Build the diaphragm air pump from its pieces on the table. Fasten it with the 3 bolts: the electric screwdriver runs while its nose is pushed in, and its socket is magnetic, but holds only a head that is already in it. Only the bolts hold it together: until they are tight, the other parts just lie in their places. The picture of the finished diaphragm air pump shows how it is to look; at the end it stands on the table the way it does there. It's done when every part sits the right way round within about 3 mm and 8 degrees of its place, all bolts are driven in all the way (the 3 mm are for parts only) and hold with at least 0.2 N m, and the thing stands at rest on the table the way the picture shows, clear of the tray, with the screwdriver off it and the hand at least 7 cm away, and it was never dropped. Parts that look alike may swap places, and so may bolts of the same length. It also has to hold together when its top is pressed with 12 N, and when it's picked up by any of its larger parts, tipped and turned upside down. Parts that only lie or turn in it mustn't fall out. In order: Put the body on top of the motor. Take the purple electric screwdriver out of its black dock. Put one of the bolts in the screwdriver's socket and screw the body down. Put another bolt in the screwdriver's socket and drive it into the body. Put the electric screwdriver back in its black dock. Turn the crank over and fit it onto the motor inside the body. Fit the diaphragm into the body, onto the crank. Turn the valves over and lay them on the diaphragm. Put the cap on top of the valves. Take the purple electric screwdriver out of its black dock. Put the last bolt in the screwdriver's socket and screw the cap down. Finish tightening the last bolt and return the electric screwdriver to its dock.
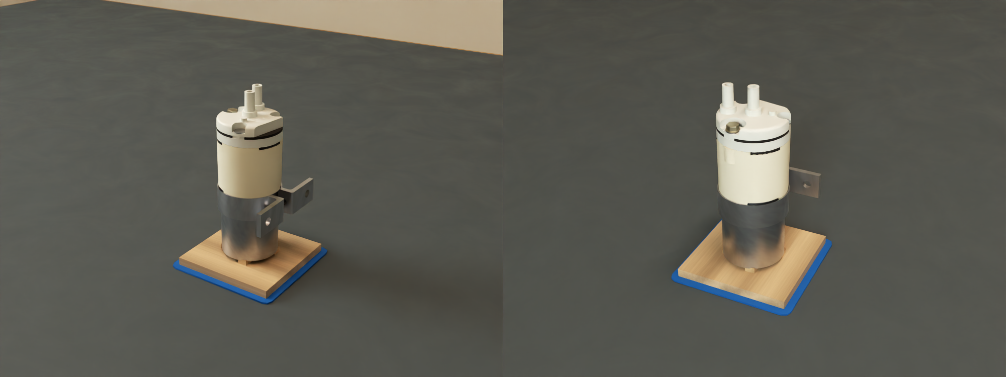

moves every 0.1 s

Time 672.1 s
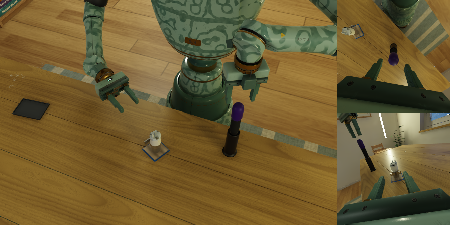C550 R462722443561514422421500438050e425685553 L545684416500600500599500512059e617632423

done
